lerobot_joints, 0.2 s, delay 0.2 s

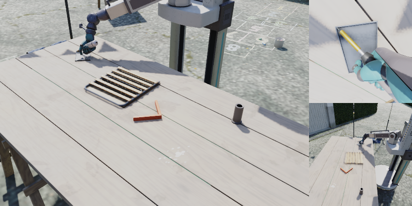R joints 40 68 105 35 -56 121, 613 -318 40, 92 15 -35, -37 14 -92, 0, tips 36 65 102, 19 31 74, 6 28 74, -8 26 69, -21 27 69. Torso joints 691. Base. Camera 1573 1208 853, -61 -56 -56, -68 73 1
{"j1.pos": 39.9, "j2.pos": 68.3, "j3.pos": 105.2, "j4.pos": 35.3, "j5.pos": -55.9, "j6.pos": 121.2, "grip.pos": 0, "thumb_x.pos": 36.4, "thumb_y.pos": 65.3, "thumb_z.pos": 101.5, "index_x.pos": 19.2, "index_y.pos": 31.5, "index_z.pos": 73.6, "middle_x.pos": 5.8, "middle_y.pos": 28.3, "middle_z.pos": 74.2, "ring_x.pos": -8.3, "ring_y.pos": 25.7, "ring_z.pos": 69.3, "little_x.pos": -20.8, "little_y.pos": 26.8, "little_z.pos": 69.5, "t1.pos": 691.1, "forward.pos": 0.0, "left.pos": 0.0, "turn_left.pos": 0.0}

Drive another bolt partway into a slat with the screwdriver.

{"j1.pos": 41.3, "j2.pos": 65.3, "j3.pos": 86.4, "j4.pos": 49.1, "j5.pos": -47.2, "j6.pos": 113.7, "grip.pos": 0, "thumb_x.pos": 34.9, "thumb_y.pos": 68.3, "thumb_z.pos": 100.4, "index_x.pos": 19.2, "index_y.pos": 31.5, "index_z.pos": 64.6, "middle_x.pos": 5.8, "middle_y.pos": 29.3, "middle_z.pos": 73.2, "ring_x.pos": -8.3, "ring_y.pos": 28.7, "ring_z.pos": 53.2, "little_x.pos": -17.7, "little_y.pos": 27.8, "little_z.pos": 51.4, "t1.pos": 691.1, "forward.pos": 0.0, "left.pos": 0.0, "turn_left.pos": 0.0}
